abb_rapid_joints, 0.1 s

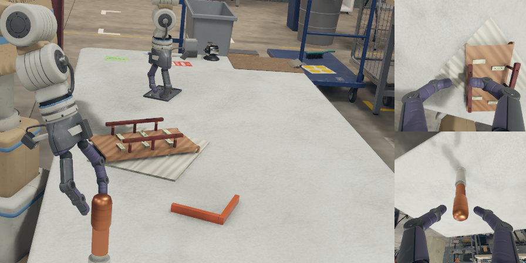R joints 106 59 -113 62 -59 8 9, 527 -556 220, 42 -2 -91, 5 100 0, 53, tips 0 -35 146, 0 34 146. L joints 100 40 -114 107 -70 1 -71, 373 290 131, 0 1 -100, 68 -73 -1, 30, tips 0 23 130, 0 -23 131. Torso joints 525. Base. Camera 909 -1479 739, -21 91 -36, 96 26 9
T_ROB_R: MoveAbsJ [105.6,58.6,-112.7,61.6,-59.4,8.4,9.2], vmax, fine, tool0;
T_ROB_R: g_MoveTo 53.0;
T_ROB_R: Set_thumb [0.0,-35.3,145.7];
T_ROB_R: Set_index [0.0,34.3,146.1];
T_ROB_L: MoveAbsJ [99.9,39.5,-114.5,106.8,-70.4,1.1,-70.9], vmax, fine, tool0;
T_ROB_L: g_MoveTo 29.7;
T_ROB_L: Set_thumb [0.0,23.4,129.8];
T_ROB_L: Set_index [0.0,-22.9,130.7];
Set_torso [525.0];
Set_base [0.0,0.0,0.0];

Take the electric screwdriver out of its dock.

T_ROB_R: MoveAbsJ [101.0,56.2,-112.8,57.2,-55.2,9.6,8.6], vmax, fine, tool0;
T_ROB_R: g_MoveTo 54.4;
T_ROB_R: Set_thumb [0.0,-36.3,145.8];
T_ROB_R: Set_index [0.0,34.7,145.9];
T_ROB_L: MoveAbsJ [99.9,39.6,-114.4,106.8,-70.4,1.1,-70.9], vmax, fine, tool0;
T_ROB_L: Set_thumb [0.0,22.9,129.8];
T_ROB_L: Set_index [0.0,-22.9,130.6];
Set_base [0.1,-0.2,0.0];
